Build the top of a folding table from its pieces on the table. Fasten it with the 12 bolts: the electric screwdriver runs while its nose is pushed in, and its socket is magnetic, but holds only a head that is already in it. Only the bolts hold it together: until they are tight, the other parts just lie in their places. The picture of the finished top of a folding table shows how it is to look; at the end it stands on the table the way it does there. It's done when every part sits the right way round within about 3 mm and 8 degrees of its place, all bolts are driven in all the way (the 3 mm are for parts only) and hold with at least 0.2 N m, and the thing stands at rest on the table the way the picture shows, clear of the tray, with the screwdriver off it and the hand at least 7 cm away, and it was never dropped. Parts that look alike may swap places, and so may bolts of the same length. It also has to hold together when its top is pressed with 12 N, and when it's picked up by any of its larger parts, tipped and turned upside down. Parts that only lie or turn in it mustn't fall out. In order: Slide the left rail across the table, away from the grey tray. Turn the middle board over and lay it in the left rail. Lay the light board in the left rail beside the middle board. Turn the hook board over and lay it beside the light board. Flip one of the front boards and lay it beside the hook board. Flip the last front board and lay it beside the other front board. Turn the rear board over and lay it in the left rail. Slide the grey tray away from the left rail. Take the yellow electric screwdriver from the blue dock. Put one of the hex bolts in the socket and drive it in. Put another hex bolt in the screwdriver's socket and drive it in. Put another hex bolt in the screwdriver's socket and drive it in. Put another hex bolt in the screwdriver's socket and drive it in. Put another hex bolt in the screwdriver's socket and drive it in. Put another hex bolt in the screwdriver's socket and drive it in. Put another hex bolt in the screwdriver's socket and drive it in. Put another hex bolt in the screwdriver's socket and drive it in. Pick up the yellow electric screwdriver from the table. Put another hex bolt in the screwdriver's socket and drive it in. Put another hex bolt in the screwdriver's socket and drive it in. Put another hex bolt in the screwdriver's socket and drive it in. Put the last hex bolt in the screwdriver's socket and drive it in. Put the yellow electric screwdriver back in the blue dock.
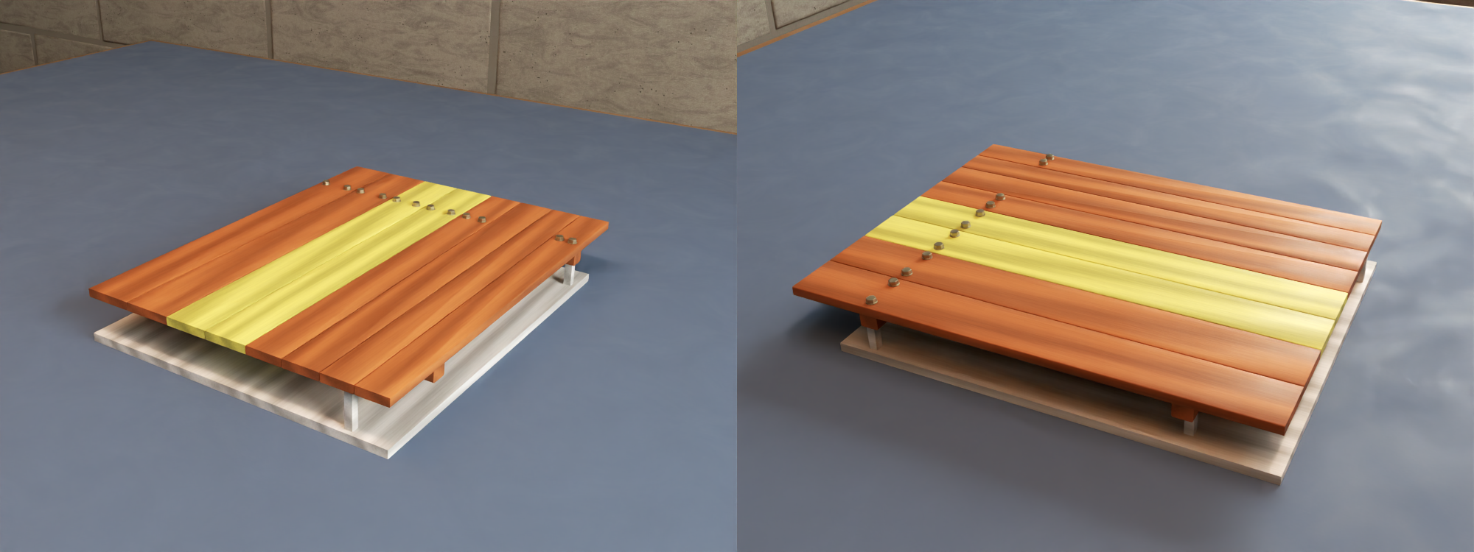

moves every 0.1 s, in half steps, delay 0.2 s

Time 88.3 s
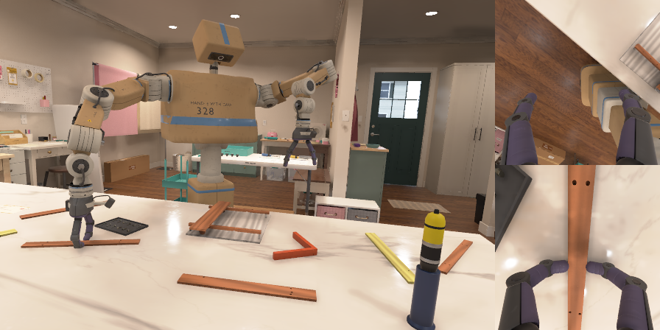C510 R381597457499600499519499402022t500480629i500519630e375495501 L556546564500600499411499455126t500575646i500426647e583449599

Rt500513494i500479488
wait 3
R500496504
R500494504
R500486504
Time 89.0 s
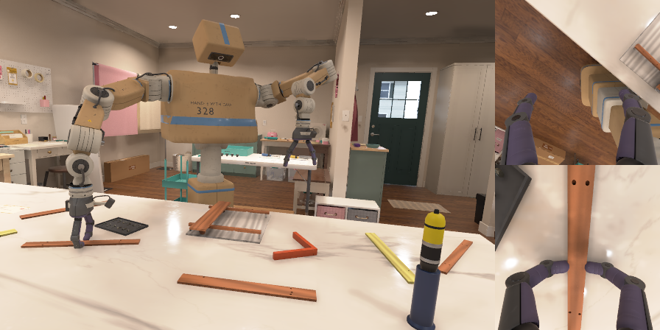C510 R381597457499600499519499402021t500480629i500518630e375495500 L556546564500600499411499455126t500575646i500426647e583449599

R500472504t500513493
R500456502
R500446504
R500446504e490464497
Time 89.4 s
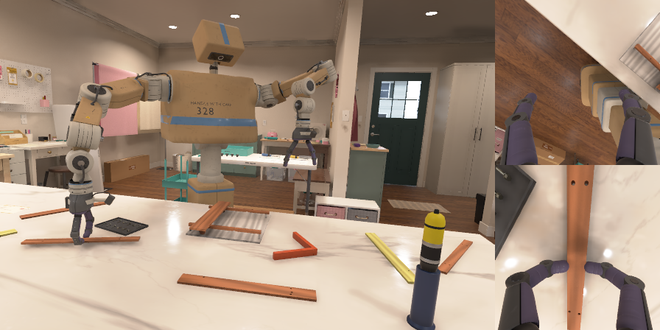C510 R381593457499600499519499402021t500480630i500517630e373493501 L556546564500600499411499455126t500575646i500426647e583449599

R500460504t500514492
R500474502
R500488504
hold
